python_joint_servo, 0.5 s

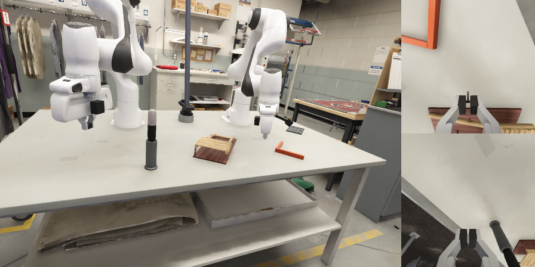R joints -30 12 14 129 -4 39 -66, 577 -506 171, 0 1 -100, -80 60 1, 3. L joints 2 18 15 135 -22 27 -92, 545 201 101, 5 8 -100, 79 -62 -1, 6. Camera 1292 -425 406, -87 36 -33, 35 93 10
right.servo_j([-0.519, 0.216, 0.243, 2.253, -0.077, 0.684, -1.152])
right.gripper.move(0.003)
left.servo_j([0.041, 0.312, 0.264, 2.364, -0.385, 0.479, -1.600])
left.gripper.move(0.006)

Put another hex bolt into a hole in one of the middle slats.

right.servo_j([-0.518, 0.216, 0.242, 2.253, -0.082, 0.684, -1.149])
right.gripper.move(0.006)
left.servo_j([-0.115, 0.522, 0.565, 2.041, 0.102, 0.756, -1.908])
left.gripper.move(0.005)
